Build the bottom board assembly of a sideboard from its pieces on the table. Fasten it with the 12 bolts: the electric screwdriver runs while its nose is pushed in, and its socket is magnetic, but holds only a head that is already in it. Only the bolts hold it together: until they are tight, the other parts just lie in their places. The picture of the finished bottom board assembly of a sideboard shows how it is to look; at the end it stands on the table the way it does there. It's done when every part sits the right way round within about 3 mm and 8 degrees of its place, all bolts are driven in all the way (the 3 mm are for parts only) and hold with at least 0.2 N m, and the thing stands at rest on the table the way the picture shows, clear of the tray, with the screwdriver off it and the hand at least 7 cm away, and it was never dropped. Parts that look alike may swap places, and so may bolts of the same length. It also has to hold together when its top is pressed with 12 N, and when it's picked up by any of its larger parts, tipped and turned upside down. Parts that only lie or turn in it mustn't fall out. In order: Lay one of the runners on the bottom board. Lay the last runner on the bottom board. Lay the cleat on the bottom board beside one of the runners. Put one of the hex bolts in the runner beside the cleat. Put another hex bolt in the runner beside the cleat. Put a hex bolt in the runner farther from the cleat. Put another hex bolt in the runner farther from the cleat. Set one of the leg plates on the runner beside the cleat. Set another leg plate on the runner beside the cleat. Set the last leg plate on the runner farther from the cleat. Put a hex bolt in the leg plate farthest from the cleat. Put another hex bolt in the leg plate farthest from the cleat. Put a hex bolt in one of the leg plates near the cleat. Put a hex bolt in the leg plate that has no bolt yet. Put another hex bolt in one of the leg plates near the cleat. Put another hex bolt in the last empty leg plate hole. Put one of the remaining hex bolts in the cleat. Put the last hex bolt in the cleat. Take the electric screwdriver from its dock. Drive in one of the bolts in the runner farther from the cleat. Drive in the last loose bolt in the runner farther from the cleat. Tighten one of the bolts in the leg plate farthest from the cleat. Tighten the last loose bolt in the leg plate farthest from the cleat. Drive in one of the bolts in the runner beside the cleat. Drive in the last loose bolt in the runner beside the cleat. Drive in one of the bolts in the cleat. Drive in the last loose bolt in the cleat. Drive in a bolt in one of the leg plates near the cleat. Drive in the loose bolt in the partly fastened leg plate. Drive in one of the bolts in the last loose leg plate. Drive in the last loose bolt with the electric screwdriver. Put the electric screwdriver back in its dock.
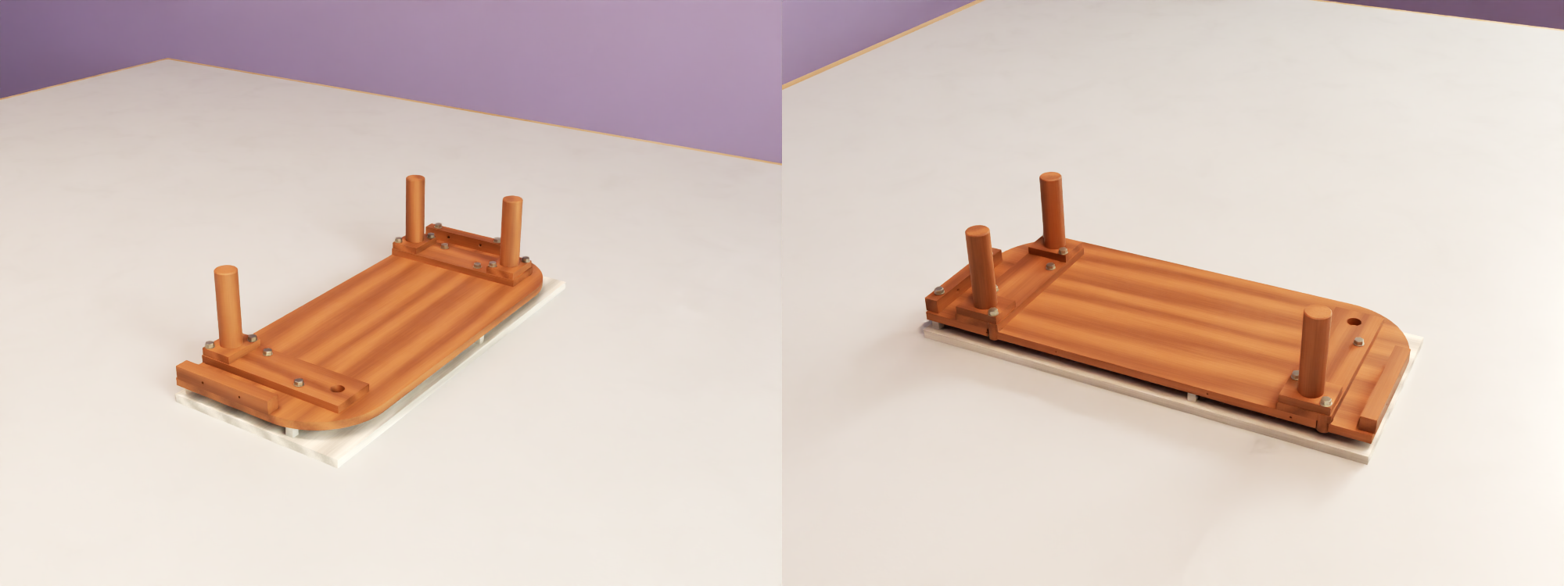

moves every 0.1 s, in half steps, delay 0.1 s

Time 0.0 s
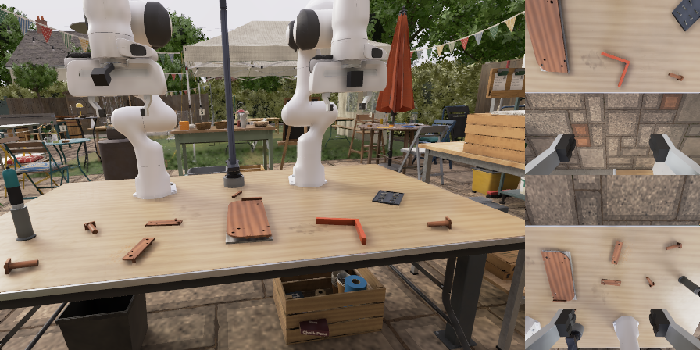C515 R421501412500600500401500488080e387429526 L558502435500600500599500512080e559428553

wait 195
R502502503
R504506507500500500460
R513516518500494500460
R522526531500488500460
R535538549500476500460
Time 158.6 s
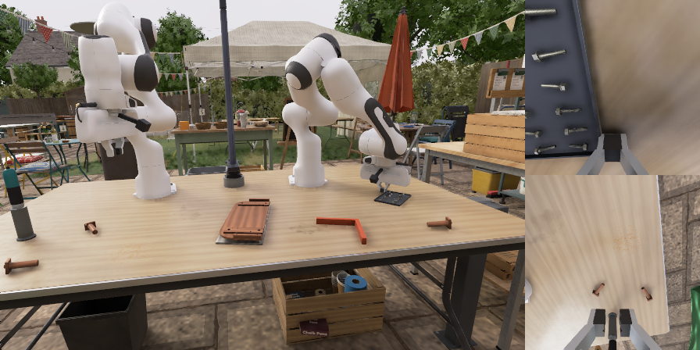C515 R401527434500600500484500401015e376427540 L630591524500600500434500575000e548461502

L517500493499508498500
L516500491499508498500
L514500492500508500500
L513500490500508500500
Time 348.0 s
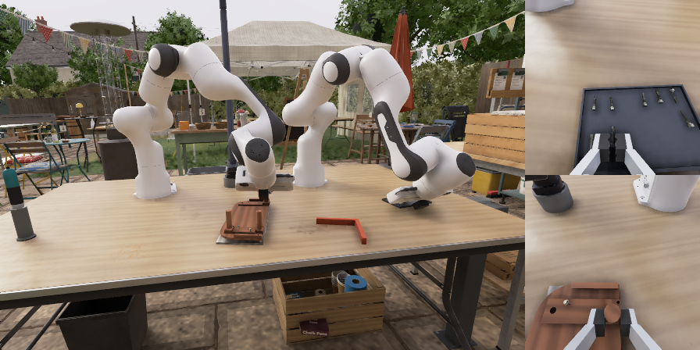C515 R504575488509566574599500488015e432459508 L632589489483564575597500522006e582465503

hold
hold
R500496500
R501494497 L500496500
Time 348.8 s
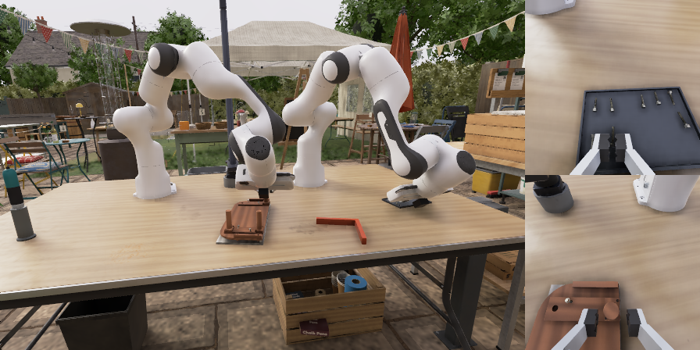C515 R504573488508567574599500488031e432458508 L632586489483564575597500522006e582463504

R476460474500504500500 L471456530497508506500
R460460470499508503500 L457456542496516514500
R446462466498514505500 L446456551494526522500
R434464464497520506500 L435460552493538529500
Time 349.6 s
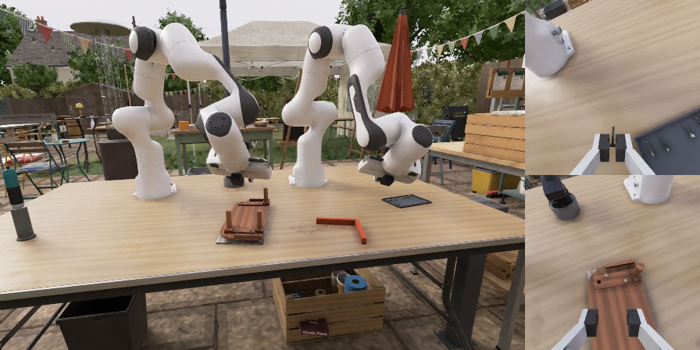C515 R485558475520571568594506467031e417444512 L612570505492567574595528484006e573440525

R420470460490536515500 L414478527495550540500
R421472462488536516500 L412480522496550541500
R420470460486536517500 L409482517496552541500
R419470463486536517500 L407484513497552543500
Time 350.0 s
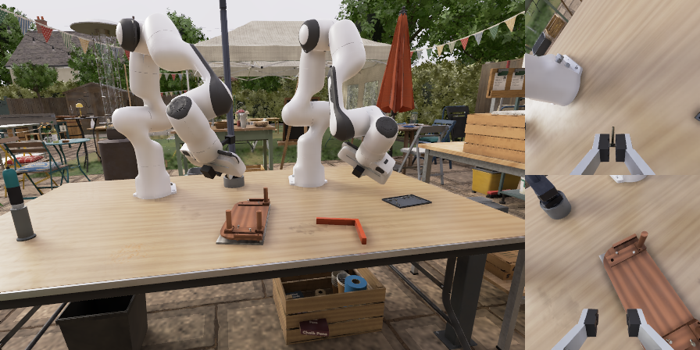C515 R468552466529578555581511442031e405436518 L594566511500570572570551450006e567432539

R420472460487536519500 L403486511497552543500
R420474460486536519500 L403486506497554543500
R422474459486538519500 L402488502498554542500
R418472461487538521500 L405490498499554544500
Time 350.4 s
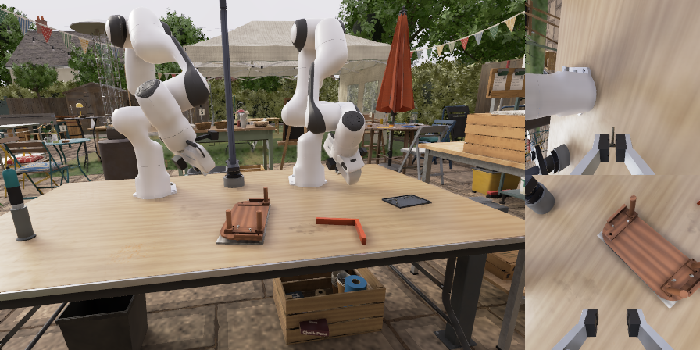C515 R451546458532586539561514422031e394430525 L574563513507573568527565429006e562429549

R418470461486538524500 L405494494502554545500
R422468459486540524500 L402494489501554543500
R422468459484540525500 L402496484503554542500
R420468460485540527500 L403496479503554542500
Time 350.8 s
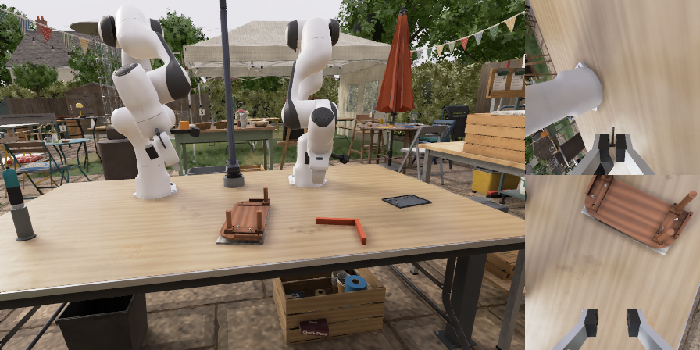C515 R434540450527594522533512407031e384428533 L555561512512575565476566428006e557428553

R418468461487540526500 L406498475506554543500
R417470459488540527500 L405498471505554541500
R420470460490536526500 L408498467505554541500
R426472461490530524500 L409498461505554541500
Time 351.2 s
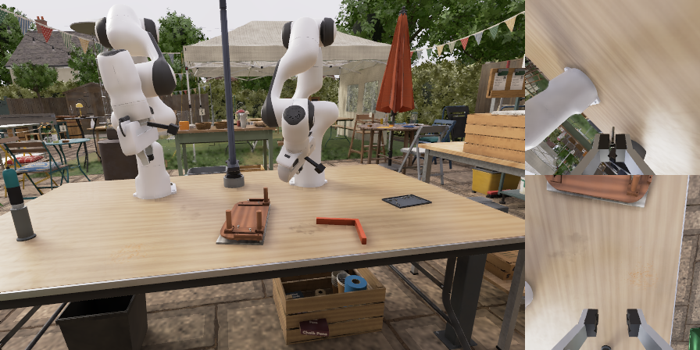C515 R417533441513599507502506400031e378427538 L535560508516577561432554450006e552429550

R436476467494522517500e488500502 L412500458506552540500
R449480474495514512500 L415502454508552539500
R467484482 L418506448508548535500
R482492492 L423508440506542531500
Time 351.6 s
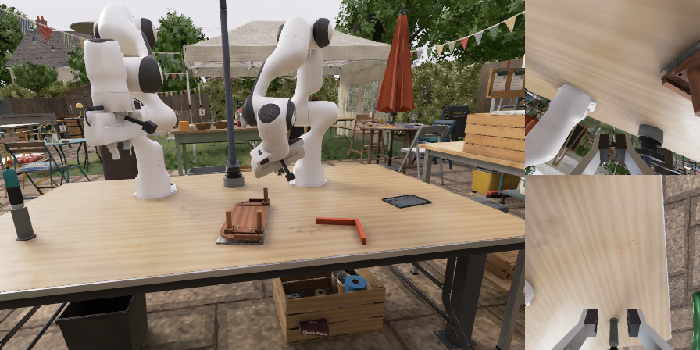C515 R404528435502600500484500401031e376427540 L517560499517579558406532485006e547432542

R491498496501500502500 L434514440505532525500
L449524446503522517500
R500500500 L464536461502512508500e474532453
L479544475
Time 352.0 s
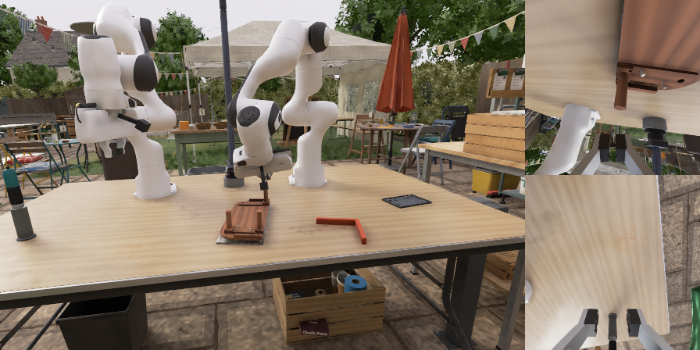C515 R401527433501600500483500401031e376427539 L504563488518580557402515510006e542438531

L490544487
R500500500 L497538495
L499524498498500501500
L500512500
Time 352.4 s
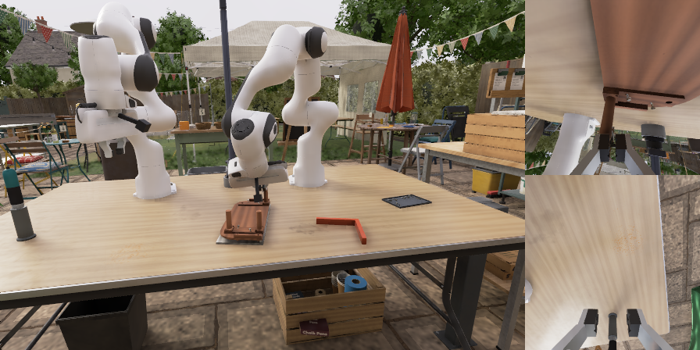C515 R401527434500600500484500401031e376427540 L501571484518580557402514512006e538443524

L500504500
L500502500
hold
hold
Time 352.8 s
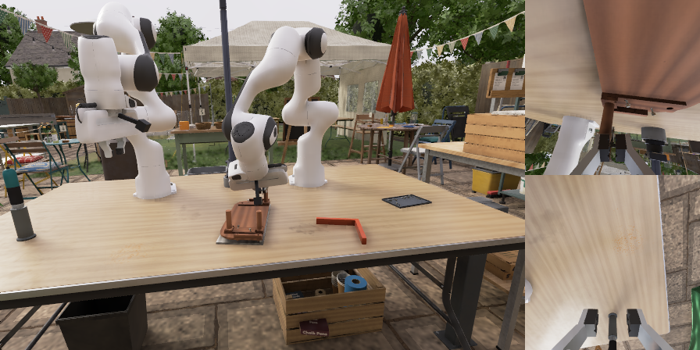C515 R401527434500600500484500401031e376427540 L501573484518581556402513512006e538443523

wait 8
L500504500
L500512500
L501522502
L503528501501500497500
L503528501
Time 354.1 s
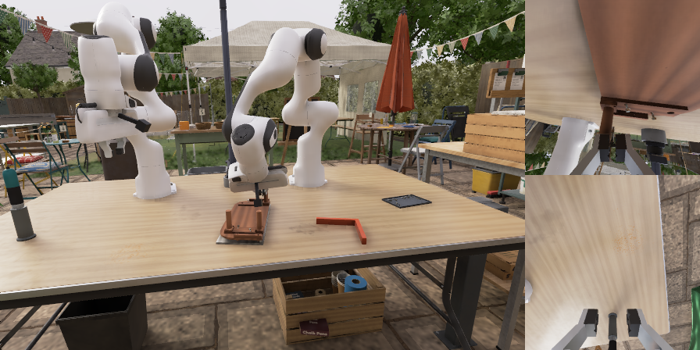C515 R401527434500600500484500401031e376427540 L501575484518580557402513512006e537445522

L501522502499502498500
L498516501
L497510499
L499506498
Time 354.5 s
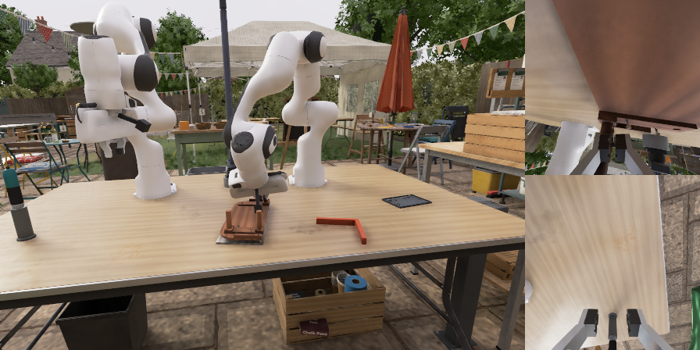C515 R401527434500600500484500401031e376427540 L501580485520580556402515513006e536447519

L499504498
L502504499
L502504499
hold
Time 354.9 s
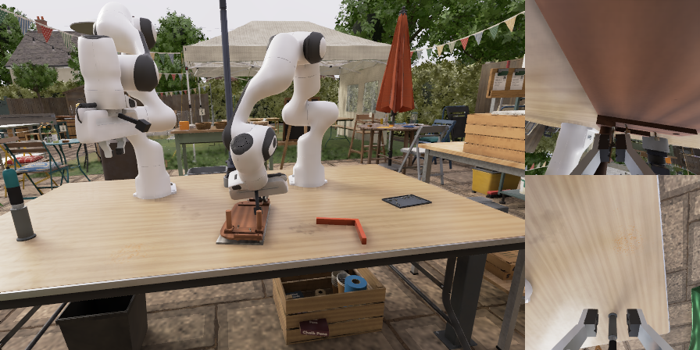C515 R401527434500600500484500401031e376427540 L501581484520580556402515513006e536448518

hold
hold
hold
hold
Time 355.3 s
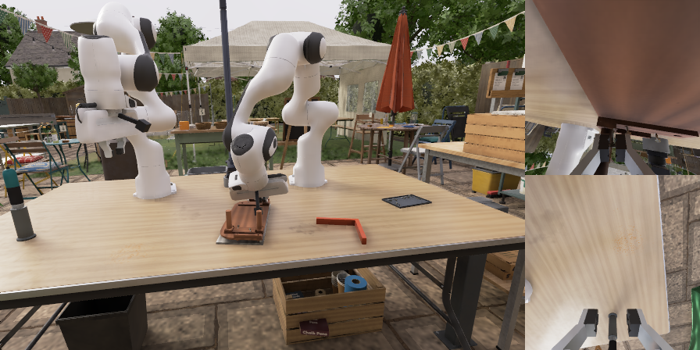C515 R401527434500600500484500401031e376427540 L501581484520580556402515513006e536448518

hold
hold
hold
hold
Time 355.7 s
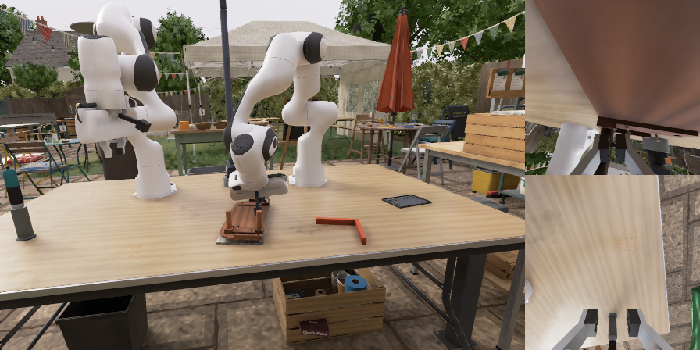C515 R401527434500600500484500401031e376427540 L501581484520580556402515513006e536448518

hold
hold
hold
hold
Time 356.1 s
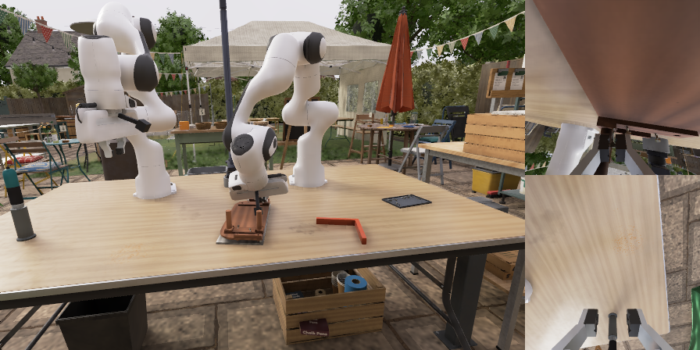C515 R401527434500600500484500401031e376427540 L501581484520580556402515513006e536448518

hold
hold
hold
hold
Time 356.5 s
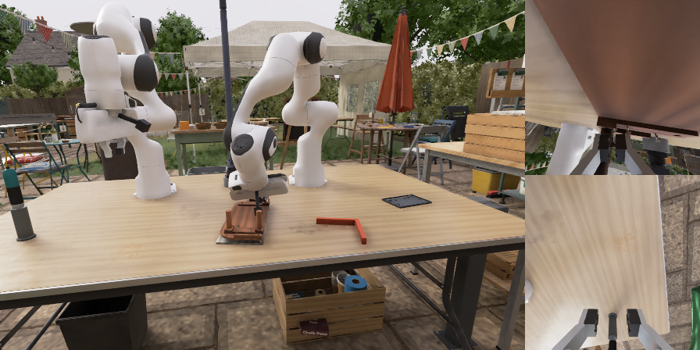C515 R401527434500600500484500401031e376427540 L501581484520580556402515513006e536448518

hold
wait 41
L500502500
hold
L500504500
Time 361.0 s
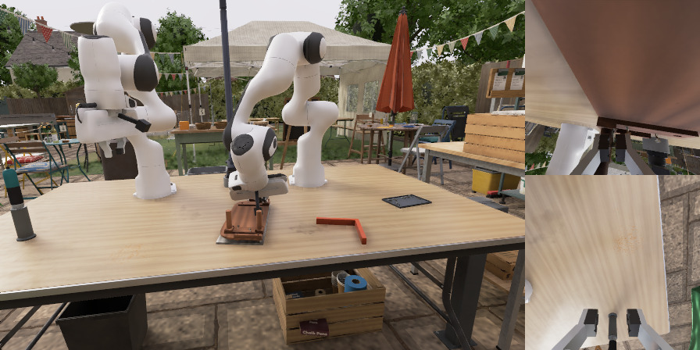C515 R401527434500600500484500401031e376427540 L501582484520580556402515513006e536448518

hold
L500502500500500500515
L500500500500500500505
hold
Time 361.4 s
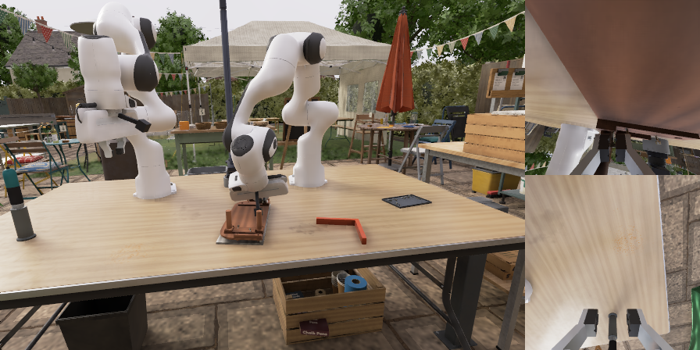C515 R401527434500600500484500401031e376427540 L501582484520580556402515513012e536448518

hold
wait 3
L499498498
hold
L496494497
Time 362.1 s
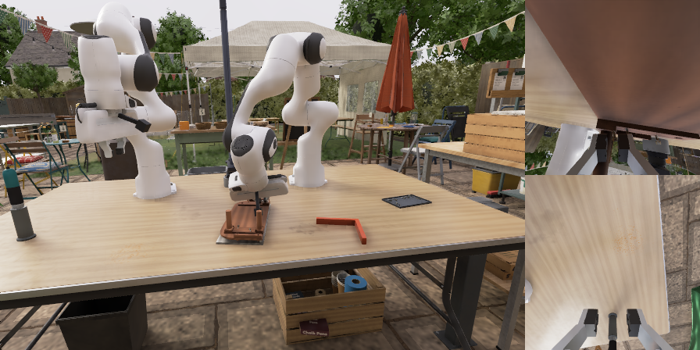C515 R401527434500600500484500401031e376427540 L501582484520580556402515513011e536448518

L496488497
L496476493
L500468491
L507458492500498500500
